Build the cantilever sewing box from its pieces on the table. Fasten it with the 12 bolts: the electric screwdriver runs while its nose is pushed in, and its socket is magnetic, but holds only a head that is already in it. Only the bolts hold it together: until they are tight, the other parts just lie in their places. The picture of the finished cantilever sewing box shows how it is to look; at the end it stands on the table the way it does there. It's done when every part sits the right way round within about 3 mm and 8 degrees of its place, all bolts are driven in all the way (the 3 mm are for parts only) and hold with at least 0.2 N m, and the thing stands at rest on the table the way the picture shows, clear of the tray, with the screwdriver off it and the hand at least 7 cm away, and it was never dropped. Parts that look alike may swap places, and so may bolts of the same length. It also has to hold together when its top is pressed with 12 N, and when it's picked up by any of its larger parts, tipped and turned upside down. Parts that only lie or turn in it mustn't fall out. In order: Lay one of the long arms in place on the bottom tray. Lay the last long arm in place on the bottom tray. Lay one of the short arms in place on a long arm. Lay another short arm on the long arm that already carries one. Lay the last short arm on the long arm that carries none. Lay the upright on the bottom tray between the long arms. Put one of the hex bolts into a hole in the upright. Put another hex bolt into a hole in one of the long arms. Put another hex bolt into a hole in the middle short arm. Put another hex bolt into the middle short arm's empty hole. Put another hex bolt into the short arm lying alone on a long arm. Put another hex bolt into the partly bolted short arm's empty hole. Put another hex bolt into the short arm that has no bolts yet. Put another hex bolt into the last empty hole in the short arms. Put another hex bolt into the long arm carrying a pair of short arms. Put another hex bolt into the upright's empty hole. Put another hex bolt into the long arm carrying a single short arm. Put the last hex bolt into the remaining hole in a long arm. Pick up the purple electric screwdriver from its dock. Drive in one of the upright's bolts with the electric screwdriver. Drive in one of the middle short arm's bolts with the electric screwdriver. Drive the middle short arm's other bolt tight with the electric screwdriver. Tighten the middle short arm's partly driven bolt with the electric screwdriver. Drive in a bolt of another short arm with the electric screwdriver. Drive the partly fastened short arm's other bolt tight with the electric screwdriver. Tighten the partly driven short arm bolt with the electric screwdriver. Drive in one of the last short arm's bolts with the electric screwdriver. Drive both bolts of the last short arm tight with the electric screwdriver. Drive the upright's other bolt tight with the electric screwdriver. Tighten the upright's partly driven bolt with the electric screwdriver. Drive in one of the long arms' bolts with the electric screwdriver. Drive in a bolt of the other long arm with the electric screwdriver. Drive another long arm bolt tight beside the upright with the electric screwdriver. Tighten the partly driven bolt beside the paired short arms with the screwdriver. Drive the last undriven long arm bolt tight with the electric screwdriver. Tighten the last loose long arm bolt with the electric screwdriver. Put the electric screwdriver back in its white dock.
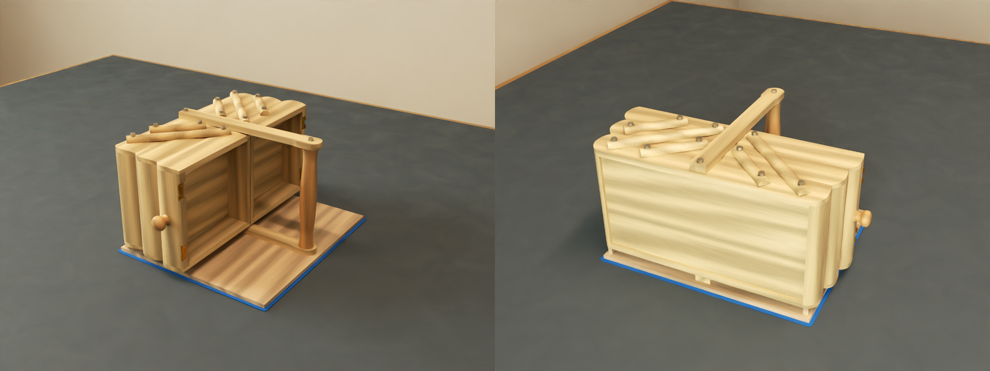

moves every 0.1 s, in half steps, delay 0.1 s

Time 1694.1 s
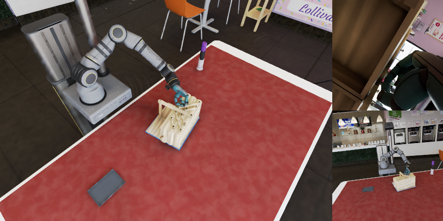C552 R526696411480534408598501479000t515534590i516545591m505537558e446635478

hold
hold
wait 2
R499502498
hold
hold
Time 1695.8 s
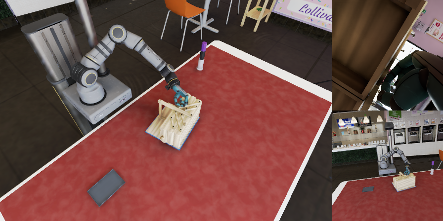C552 R526696411480534408598501479000t515534590i516545591m505537558e446635478

hold
hold
hold
hold
hold
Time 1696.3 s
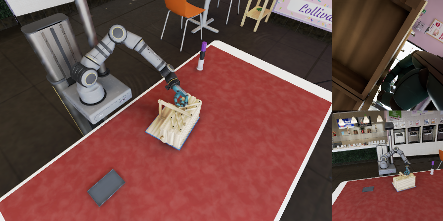C552 R526696411480534408598501479000t515534590i516545591m505537558e446636478

hold
hold
hold
hold
hold
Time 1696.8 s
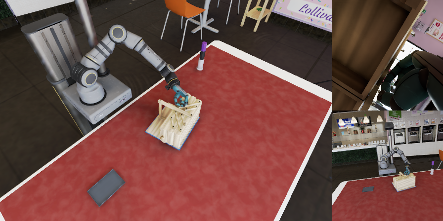C552 R526696411480534408598501479000t515534590i516545591m505537558e446636478

hold
hold
hold
hold
hold
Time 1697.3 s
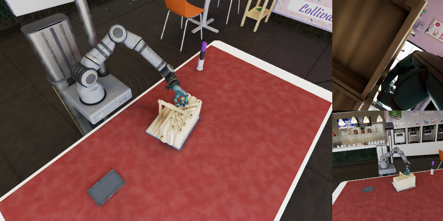C552 R526696411480534408598501479000t515534590i516545591m505537558e446636478

hold
hold
hold
hold
hold
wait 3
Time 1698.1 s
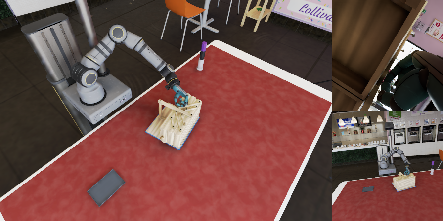C552 R526696411480534408598501479000t515534590i516545591m505537558e446636478

hold
hold
hold
hold
hold
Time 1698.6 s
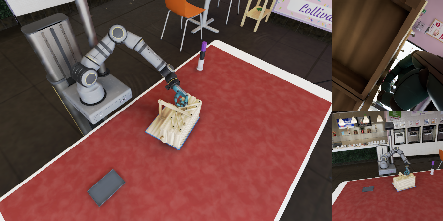C552 R526696411480534408598501479000t515534590i516545591m505537558e446636478

hold
hold
hold
hold
hold
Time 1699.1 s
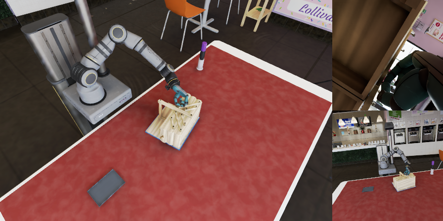C552 R526696411480534408598501479000t515534590i516545591m505537558e446636478

hold
hold
hold
hold
hold
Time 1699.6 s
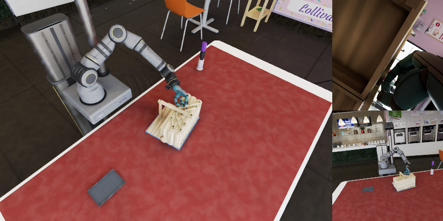C552 R526696411480534408598501479000t515534590i516545591m505537558e446636478

hold
hold
hold
hold
hold
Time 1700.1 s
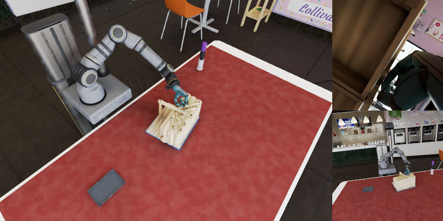C552 R526696411480534408598501479000t515534589i516545591m505537558e446636478

hold
hold
hold
hold
hold
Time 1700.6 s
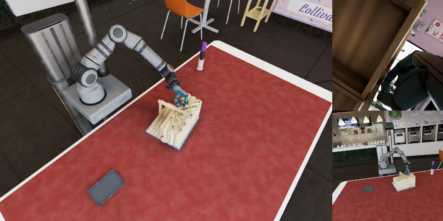C552 R526696411480534408598501479000t515535589i516545591m505537558e446636478

hold
hold
hold
hold
hold
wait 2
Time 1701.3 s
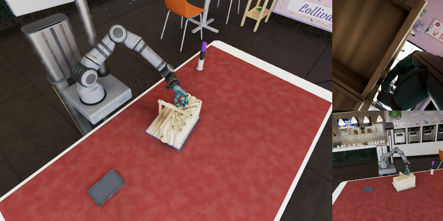C552 R526696411480534408598501479000t515535589i516545591m505537558e446636478

hold
hold
hold
hold
hold
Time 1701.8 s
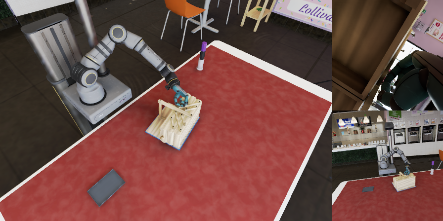C552 R526696411480534408598501479000t515535589i516545591m505537558e446636478

hold
hold
hold
hold
hold
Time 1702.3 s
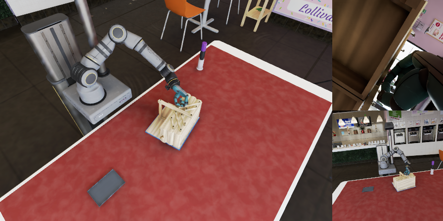C552 R526696411480534408598501479000t515535589i516545591m505537558e446636478

hold
hold
hold
hold
hold
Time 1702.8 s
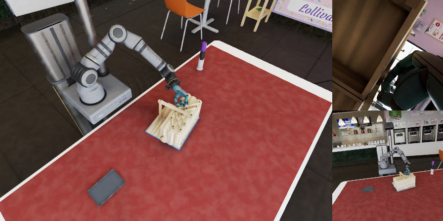C552 R526696411480534408598501479000t515535589i516545591m505537558e446636478

hold
hold
hold
hold
hold
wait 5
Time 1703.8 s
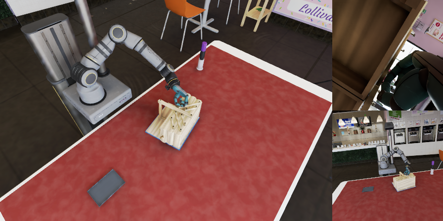C552 R526696411480534408598501479000t515535589i516545591m505537558e446636478

hold
hold
R500488498
R500472498
R498460500
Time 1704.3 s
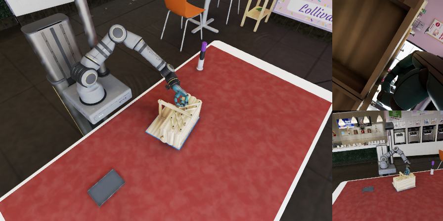C552 R526695411480534408598501479000t515535589i516545591m505537558e446635478

R498460500
R498472500
hold
hold
R500498498
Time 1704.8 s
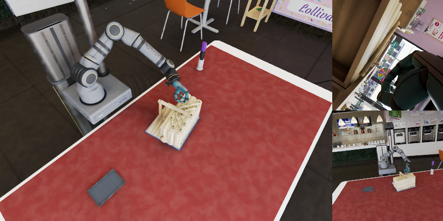C552 R526689411480534408598501479000t515535589i516545591m505537558e444631476

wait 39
R497492493502504499500
R493482484507508497500
R488474472513514497500
R482474463517520496500
R478478454519524496500
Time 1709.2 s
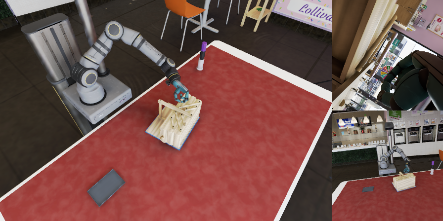C552 R525687409477537410597500475000t515535589i516545591m505537558e444628474

R477482449520526494500
R476486447520526494500
R474488445518528492500
R471490442518528492500
R468492437519528490500
